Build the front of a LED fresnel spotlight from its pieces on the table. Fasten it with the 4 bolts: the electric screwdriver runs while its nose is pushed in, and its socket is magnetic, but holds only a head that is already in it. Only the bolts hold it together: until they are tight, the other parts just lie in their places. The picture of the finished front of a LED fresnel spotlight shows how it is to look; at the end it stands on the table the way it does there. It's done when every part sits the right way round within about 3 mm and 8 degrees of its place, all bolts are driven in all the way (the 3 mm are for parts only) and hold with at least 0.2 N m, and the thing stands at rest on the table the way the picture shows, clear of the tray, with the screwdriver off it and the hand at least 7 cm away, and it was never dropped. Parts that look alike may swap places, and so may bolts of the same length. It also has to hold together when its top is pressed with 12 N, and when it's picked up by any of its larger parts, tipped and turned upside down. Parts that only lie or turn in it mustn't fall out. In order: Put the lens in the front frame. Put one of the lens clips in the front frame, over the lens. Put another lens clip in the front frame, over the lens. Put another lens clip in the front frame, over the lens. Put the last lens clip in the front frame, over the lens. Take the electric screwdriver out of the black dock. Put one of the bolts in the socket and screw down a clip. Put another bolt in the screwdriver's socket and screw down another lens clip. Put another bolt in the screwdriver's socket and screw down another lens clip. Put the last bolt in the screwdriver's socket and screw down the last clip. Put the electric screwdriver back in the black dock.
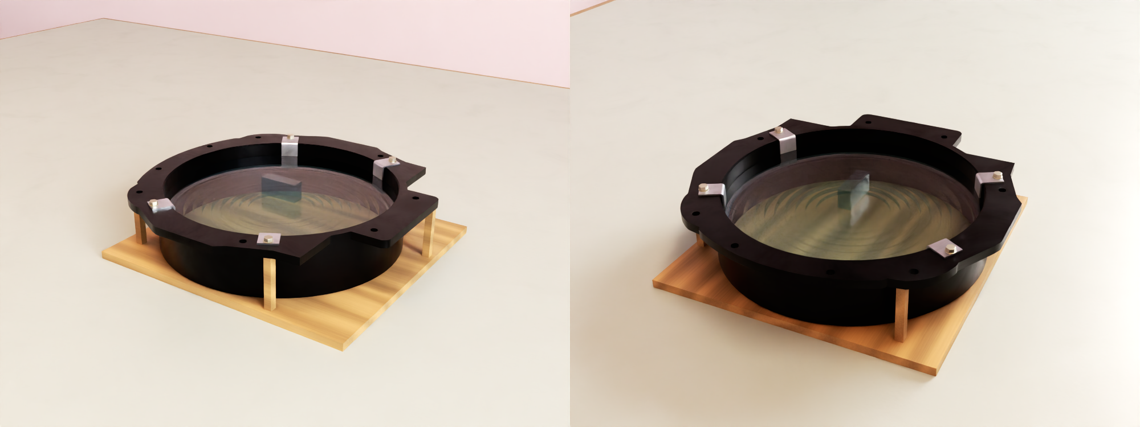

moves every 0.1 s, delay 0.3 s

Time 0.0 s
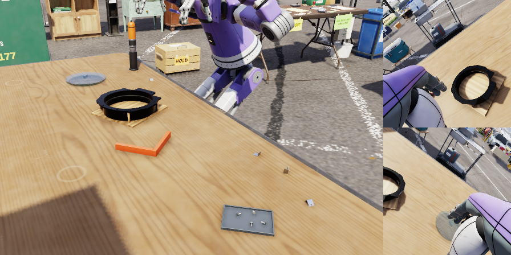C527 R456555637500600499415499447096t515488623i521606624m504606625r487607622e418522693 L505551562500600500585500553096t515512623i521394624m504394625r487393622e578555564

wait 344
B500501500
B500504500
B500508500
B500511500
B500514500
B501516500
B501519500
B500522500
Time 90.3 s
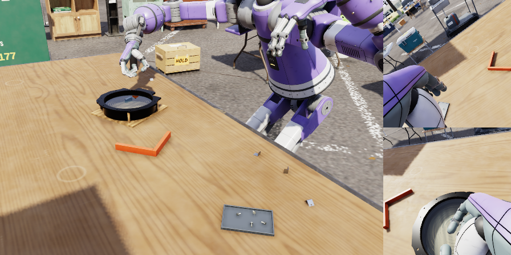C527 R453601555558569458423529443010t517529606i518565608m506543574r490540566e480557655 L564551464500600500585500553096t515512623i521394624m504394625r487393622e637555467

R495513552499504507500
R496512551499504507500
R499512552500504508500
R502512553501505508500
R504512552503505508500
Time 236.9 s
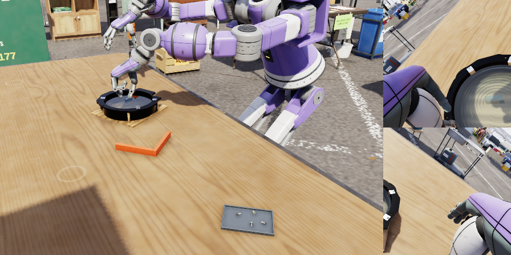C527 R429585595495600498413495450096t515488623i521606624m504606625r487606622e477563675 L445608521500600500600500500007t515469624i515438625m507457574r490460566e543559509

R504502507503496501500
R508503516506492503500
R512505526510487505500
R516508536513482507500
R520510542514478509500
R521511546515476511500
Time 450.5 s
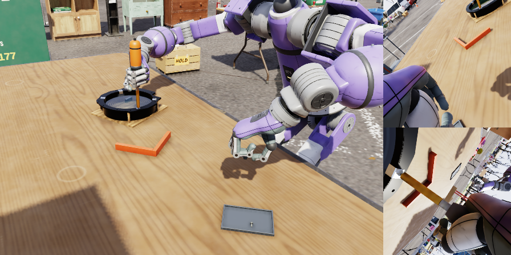C527 R447593505439516422579519442000t535563603i520536571m506533571r491529568e494574619 L536602409500600500595500469000t518464607i518442608m506456574r490459566e628544419

hold
hold
hold
hold
hold
Rm500510486
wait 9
R500501500
R500502500i501508485
R500503499
R499503499
R499504499
R499504499
R499504499
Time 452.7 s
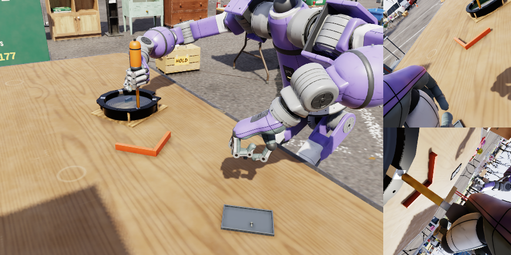C527 R447593505439516422579519442000t535563603i520536571m505533572r491529568e494574619 L536602409500600500595500469000t518464607i518442608m506456574r490459566e628544419

hold
hold
R500503500
R500504499
hold
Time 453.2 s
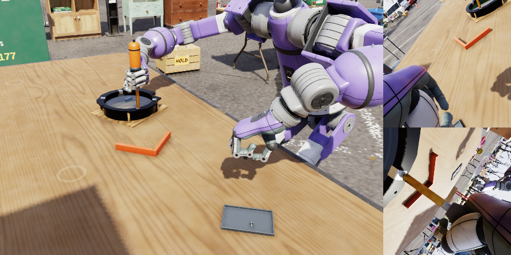C527 R447594505439517423579519442000t535563603i520536571m505533572r491529568e494574618 L536602409500600500595500469000t518464607i518442608m506456574r490459566e628544419

hold
hold
hold
hold
hold
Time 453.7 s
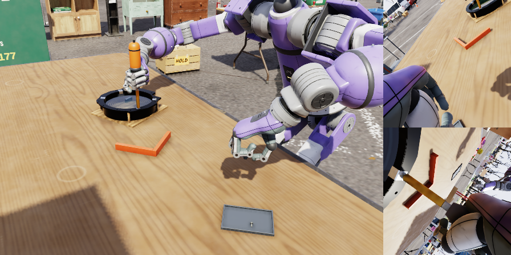C527 R447594505439517423579519442000t535563603i520536571m505533572r491529568e494574618 L536602409500600500595500469000t518464607i518442608m506456574r490459566e628544419

R500503500
hold
hold
hold
R500503499
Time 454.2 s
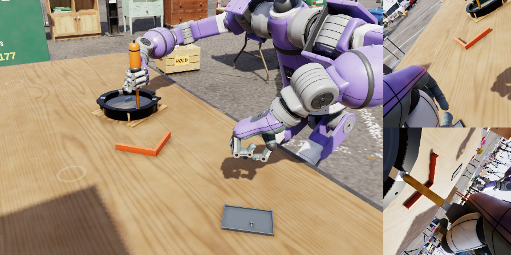C527 R447595505439517423579519442000t535563603i520536571m505533572r491529568e494574618 L536602409500600500595500469000t518464607i518442608m506456574r490459566e628544419

hold
hold
hold
R500503499
hold
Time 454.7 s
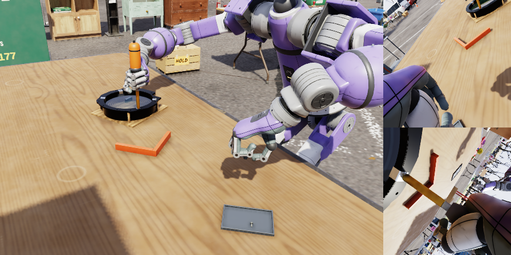C527 R447595505439517423579519442000t535563603i520536571m505533572r491529568e494574618 L536602409500600500595500469000t518464607i518442608m506456574r490459566e628544419

hold
hold
hold
Rm500509485
hold
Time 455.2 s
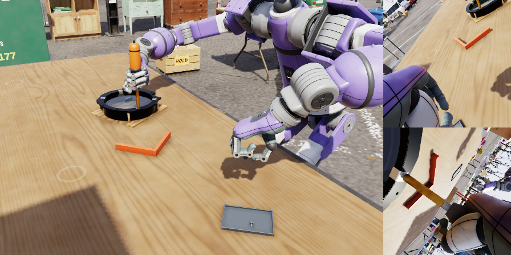C527 R447595505439517423579519442000t535563603i520536571m505534572r491529568e494574618 L536602409500600500595500469000t518464607i518442608m506456574r490459566e628544419

hold
hold
Rm501509485
Rr500511483
hold
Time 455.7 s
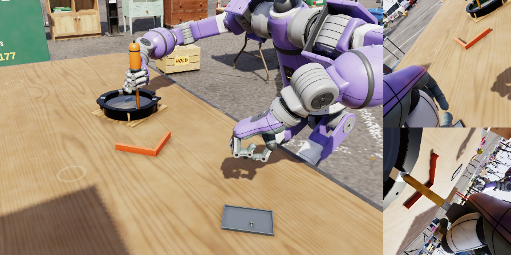C527 R447595505439517423579519442000t535563603i520536571m505533572r491529568e494574618 L536602409500600500595500469000t518464607i518442608m506456574r490459566e628544419

R501500500
R501497501i500508484
R501495501
R502493501
R503490501
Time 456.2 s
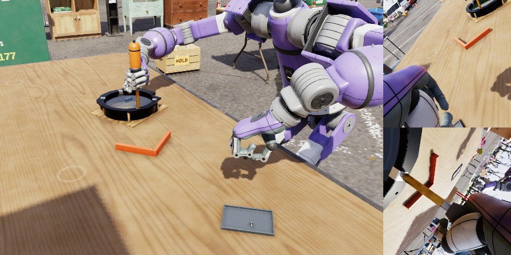C527 R447594505439517423579519442000t535563603i520536571m506533572r492529568e494574618 L536602409500600500595500469000t518464607i518442608m506456574r490459566e628544419

R505486501m500509485
R507486501
R506490501r499511484
R504495501
R501498501
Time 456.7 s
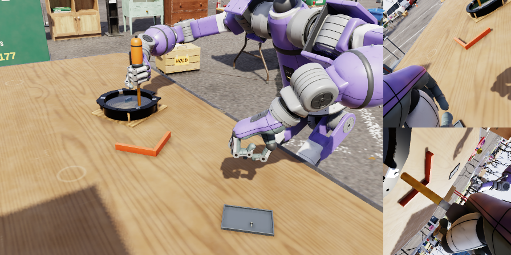C527 R449590505439515422579519442000t535563603i520536571m506533571r492529568e494573620 L536602409500600500595500469000t518464607i518442608m506456574r490459566e628544419

hold
R500499500
hold
hold
hold
hold
hold
hold
hold
hold
Rr499511484
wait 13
Rm500509486
Rr498511484
hold
hold
hold
Rr499511484
hold
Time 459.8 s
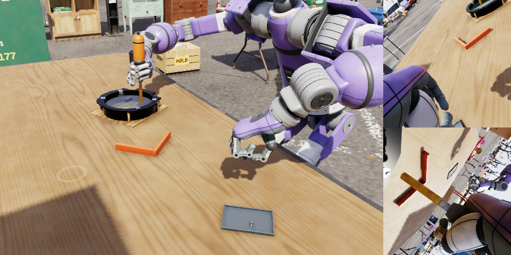C527 R450588506439515422579519442000t535563603i520536571m505533572r491529568e495571621 L536602409500600500595500469000t518464607i518442608m506456574r490459566e628544419

hold
hold
hold
Rr500511484
hold
hold
hold
hold
hold
hold
hold
hold
hold
hold
hold
hold
hold
hold
hold
Rr499511484
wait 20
Ri501508485
hold
hold
hold
hold
hold
hold
hold
hold
hold
hold
hold
hold
hold
hold
Ri500508485
hold
hold
hold
hold
hold
hold
hold
hold
hold
hold
hold
hold
hold
hold
hold
hold
hold
hold
hold
L500501500500502500500
L501502499500506500500
L501504497500513500500
L500506496500520500500
L500508495500527500500
L500509494500531500500
L501510494500533500500
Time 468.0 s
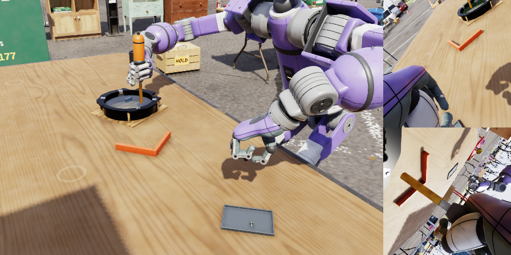C527 R450588506439515422579519441000t535563603i520536571m505533572r491529568e495571621 L537603409500600500590500457000t518464607i518442608m506456574r490459566e627544419

L501510494500533500500
L501510494500534500500
L501509494500533500500
L501510495499533500500
L501510495499533500500
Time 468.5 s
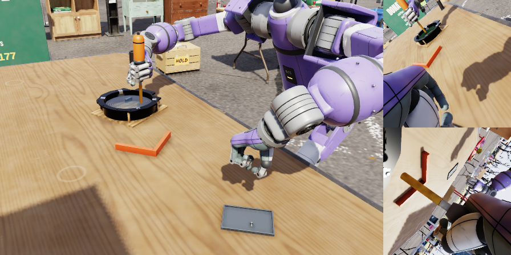C527 R450588506439515422579519441000t535563603i520536571m505533572r491529568e495571621 L537608406500600500553500415000t518464607i518442608m506456574r490459566e612544416

L501510495499534499500
L501510495499533499500
L501510495499533500500
Ri500508484 L501510494500533500500
L501510494499534499500
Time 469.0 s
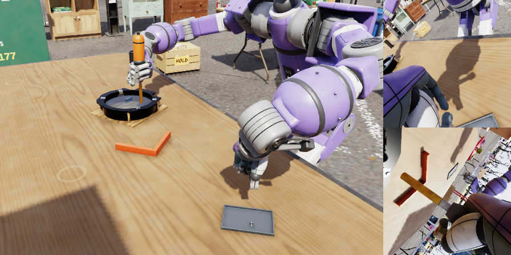C527 R450588506439515422579519441000t535563603i520536571m505533572r491529568e495571621 L538614403500600500490500400000t518464607i518442608m506456574r490459566e589548417

L501510494499534499500
L501509494499533500500
L501509494499533500500
L501510494499534500500e490497504
L502510494500533500500
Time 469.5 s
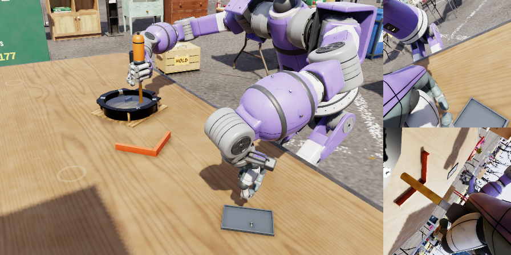C527 R450588506439515422579519441000t535563603i520536571m505533572r491529568e495571621 L538618400500600500440501420000t518464607i518442608m506456574r490459566e578551421

L501510494500534500500
L501510495500533500500
L501509496499532500500
L501508496499529500500
L501506497500523500500
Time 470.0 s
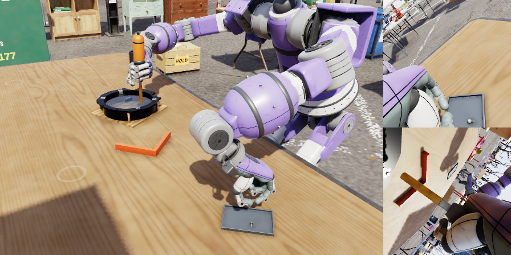C527 R450588506439515422579519441000t535563603i520536571m505533572r491529568e495571621 L539624397500600500405500468000t518464607i518442608m506456574r490459566e574550422

L500505498500515500500
L500502499500508500500
hold
hold
hold
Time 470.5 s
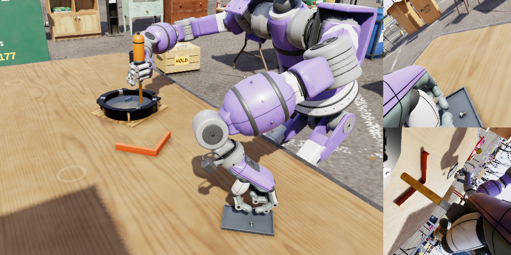C527 R450588506439515422579519442000t535563603i520536571m505533572r491529568e495571621 L539627395501600500400501509000t518464607i518442608m506456574r490459566e576548421

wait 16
Rr498511484
Ri501508484
hold
Rr499511484
hold
hold
hold
hold
hold
hold
Rr500511484
hold
hold
hold
Ri500508485
Rr499511484
L500501499
L500504496
L499507493500499500500
L498510491
L498512490500499500500
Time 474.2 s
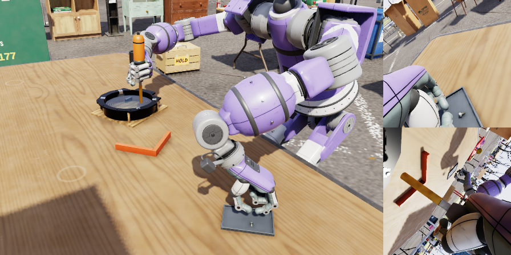C527 R450588506439515422579519442000t535563603i520536571m505533572r491529568e495571621 L539628395500600500400501509000t518464607i518442608m506456574r490459566e576549421

L498511493
L499510496
hold
hold
hold
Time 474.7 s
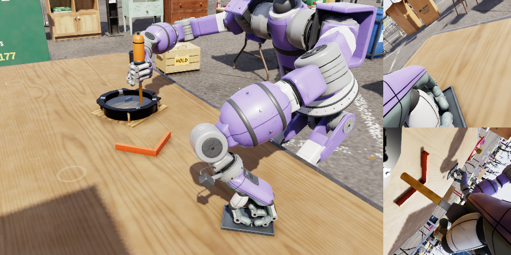C527 R450588506439515422579519441000t535563603i520536571m505533572r491529568e495571621 L538633391501600500400501508000t518464607i518442608m506456574r490459566e572553423

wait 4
L500502500
hold
Lt500497500i500504501
Lt500496500
Lt500496500i501505500
L500502500t500496500i501504500
Lt500501500i500501500
Lt500500499i500501499m500500498r500500499
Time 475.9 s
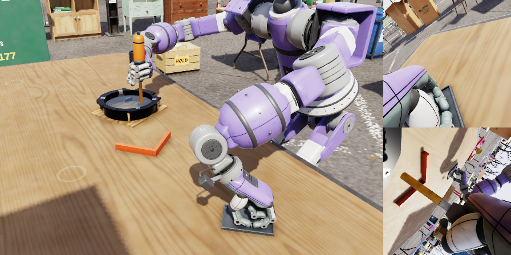C527 R450588506439515422579519442000t535563603i520536571m505533572r491529568e495571621 L538633391501600500400501508000t518462607i519445608m506456574r490459566e572554423

Lm500500497r500500498
Lt500498499i500502500m500500497r500500497
Li500502500m500500497r500500497
hold
hold
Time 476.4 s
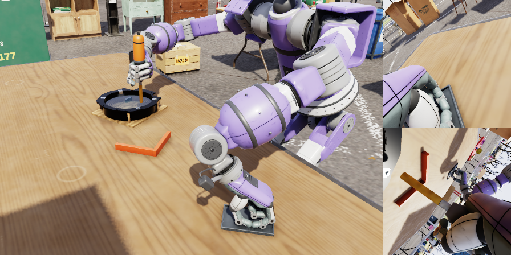C527 R450588506439515422579519442000t535563603i520536571m505533572r491529568e495571621 L538633391501600500400501508000t518460606i519447607m506456573r490459565e572554423

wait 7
Rr498511484
hold
hold
R500498498r499511484 L500499500
R499496493501501499500 L500493500
R499491485 L500482500
R500485475500502499500 L499468501e506478497
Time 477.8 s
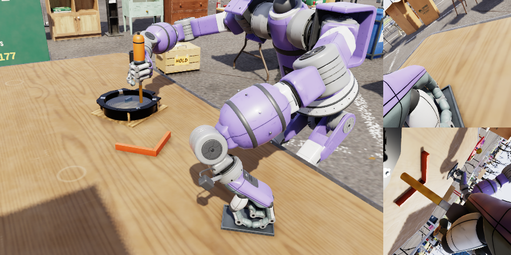C527 R450588506439515422579519442000t535563603i520536571m505533572r491529568e495571621 L538633391501600500400501508000t518460606i519447608m506456570r490459562e572554423

R501480466500503500500 L494464509502499503500
R503478462501504500500 L486475523507497507500
R506476459501504499500 L478486535511496510500
R509474456501504499500r500511484 L474493542513496512500
R512474457501504499500m501509486 L474497543513495512500
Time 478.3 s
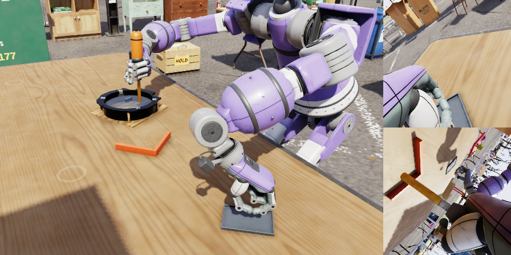C527 R450583496437515424577519439000t535563603i520536571m505533572r491529568e489570614 L537622392499600500400499508000t518460606i519447608m506456570r490459562e574546422

R515471457500504500500 L474500545514493512500
R517472459500505500500 L474501546515492512500
R520471461500505499500 L475501545515492511500
R525471462500505499500e494503456 L476500544515492511500e500505500
R529471464500505499500 L477497543515491510500
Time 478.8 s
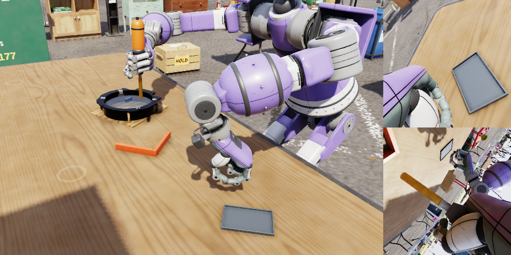C527 R455570474432515429573519434000t535563603i520536571m506533571r491529568e480561596 L523618413478596519402478497000t518460606i519447608m506456570r490459562e576545421

R530473469500505500500 L479494541515491510500
R530477473501504500500r499511484e499496461 L480492539516490509500
R525480480500503500500 L481490536516490508500
R518487487m500509486 L482488532516490507500
R511492493500501499500 L483487530516489507500
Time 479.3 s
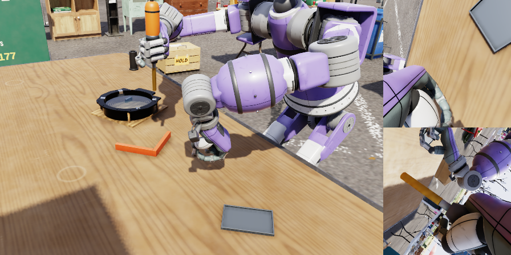C527 R467556456426515435567518428000t535563603i520536571m506533571r491529568e478563574 L510617436457582537410464475000t518460606i519447608m506456570r490459562e577548421

L484486527516489507500
L486486524515489506500e506506498
L487485521515489505500i500502499
L488483519516489505500
L489483516517489505500
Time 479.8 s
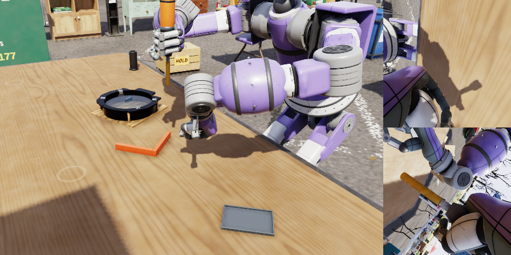C527 R475550449424515437565518426000t535563603i520536571m506533571r491529568e478562563 L499610452439564547422463449000t518460606i519447608m506456570r490459562e579552420

R501499500 L491483512516489504500
Rm499509486 L492484509516489503500
L492485507516490503500
L493490505516490503500
L495494502515490502500
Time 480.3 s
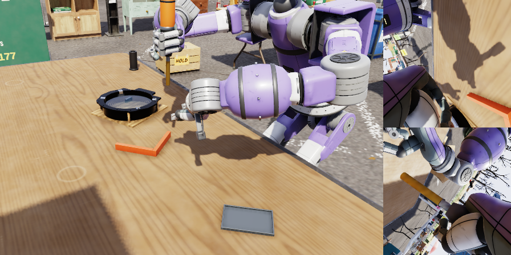C527 R476550450424514437565518426000t535563603i520536571m506533571r491529568e478562564 L492599462423543548439476424000t518460606i519447608m506456570r490459562e584557419

L496496500515491502500
L497497499512493502500
Rm500509486 L499499499508495502500
L500500500505497502500
hold
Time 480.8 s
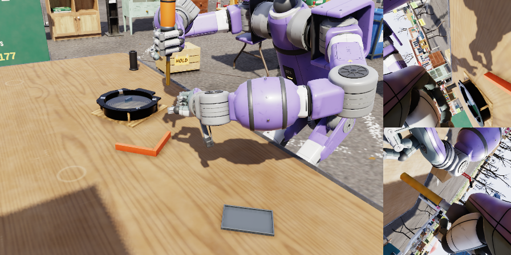C527 R476550450424514437565518426000t535563603i520536571m505533571r491529568e479562564 L488594463414527543454496411000t518460606i519448608m506456570r490459562e589564419

L500500500
hold
hold
Rm501509486
hold
hold
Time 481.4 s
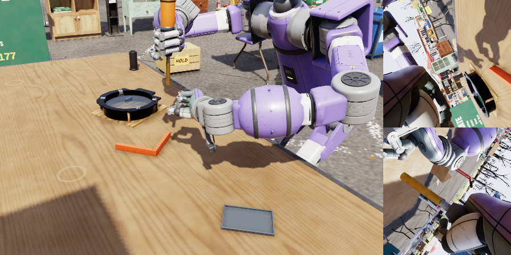C527 R476550450424514437565518426000t535563603i520536571m506533571r491529568e479562564 L488594463412522542457501410000t518460606i519448608m506456570r490459562e590566419

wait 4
Rm500509486
hold
R500500501
R502505503 L498498502
R503511505 L496497503
R504522507e501513510 L496498502
R503530508
R503528506
R502518503
R501508501
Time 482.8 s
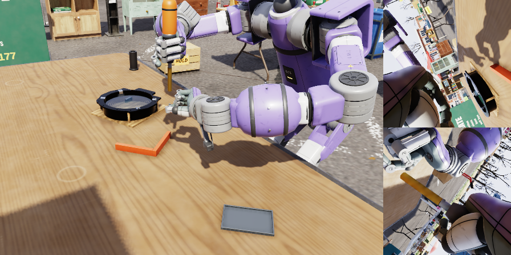C527 R477557452424514437565518426000t535563603i520536571m506533571r491529568e479565566 L487593464412522542457501410000t518460606i519448608m506456570r490459562e589566419

R500503500m499509486
hold
hold
hold
L500499500
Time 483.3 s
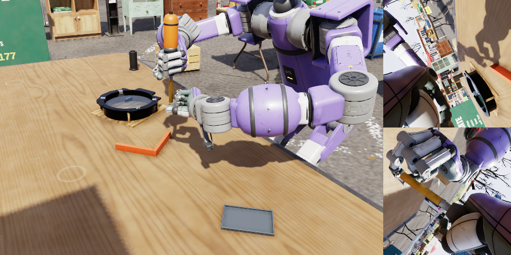C527 R477564453424514437565518426000t535563603i520536571m505533571r491529568e480571569 L487593464412522542457501410000t518460606i519448608m506456570r490459562e589566419

Ri501508484
Rm500509486
hold
L500501501
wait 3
Rm501510486
hold
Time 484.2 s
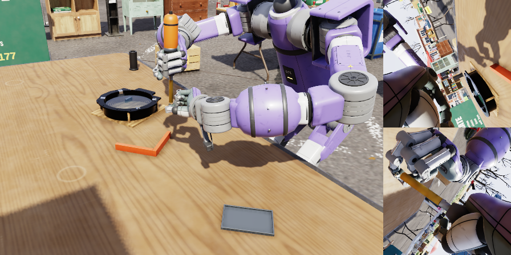C527 R477564453424514437565518426000t535563603i520536571m505533571r491529568e480571568 L487593464412522542457501410000t518460606i519448608m506456570r490459562e589566419

Ri501508485
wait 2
Rr498511484
Rm500509486
hold
L501500500500498500500
Ri500508485r499511484 L501500500500496500500
L501499500500493500500
L501499501499490500500
Rm499509486 L502500502499485499500e518495495
Re499496501 L502500502500482499500
L502500502500482500500
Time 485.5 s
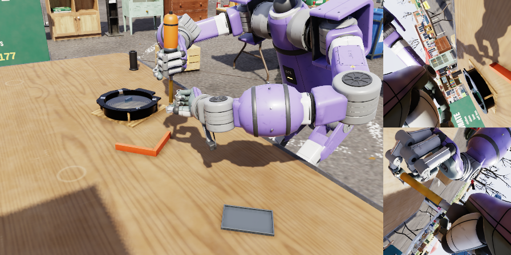C527 R477564453424514437565518426000t535563603i520536571m506533571r491529567e480571568 L487593464410522537462501407000t518460606i519448608m506456570r490459562e591566419

L501500501500483500500
L501501501500486500500
Rr500511484 L501500501500490500500t500499500
Rm500509486 L501500500500495500500
L500500500500498500500
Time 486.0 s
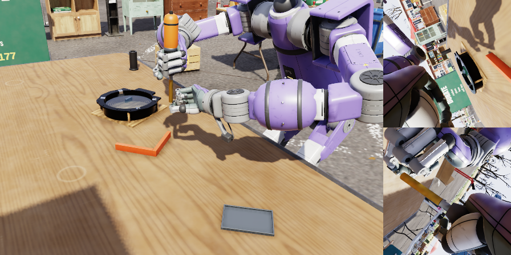C527 R477564453424514437565518426000t535563603i520536571m505533571r491529567e480571569 L487594464403524509491500400000t518460606i519448608m506456570r490459562e600564417

L500500500
Rm501509486
hold
hold
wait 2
Ri501508485
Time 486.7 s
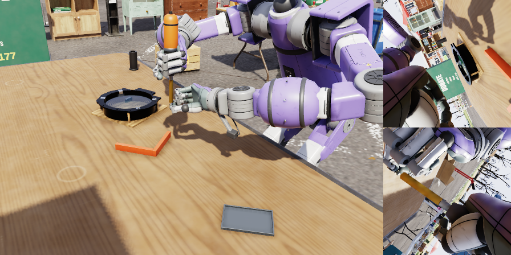C527 R477564453424514437565518426000t535563603i520536571m506533571r491529568e480571569 L487594463403524500500500400000t518460606i519448608m506456570r490459562e602564417

hold
hold
Rm500509486
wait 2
Rr499511484
hold
Rm499509486
hold
L500499500501500500500
L501498501503500501500
L501497501504500502500
L501497501504500502500
hold
Ri500508485 L501499501
Rm500509486 L500498501
hold
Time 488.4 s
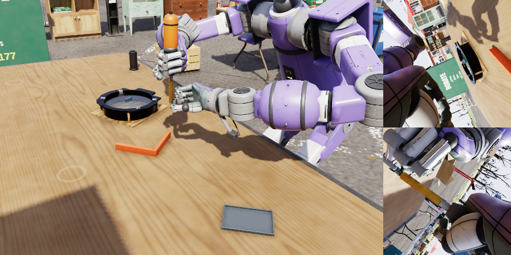C527 R477564453424514437565518426000t535563603i520536571m505533571r491529567e480571569 L487592464402522501500505400000t518460606i519448608m506456570r490459562e603567418

Rr499511485 L500499500
L500499500
hold
hold
Rm501509486
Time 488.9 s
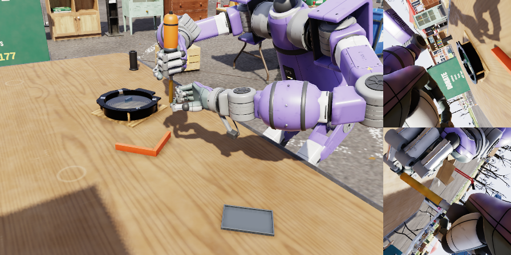C527 R477564453424514437565518426000t535563603i520536571m505533571r491529568e480571569 L487592464402521501500505400000t518460606i519448608m506456570r490459562e603567418

hold
Rr499511484
hold
hold
hold
hold
Ri501508485
Rm500509486
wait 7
L500499500
L500499499
L501499498
hold
Rm499509486 L500500498
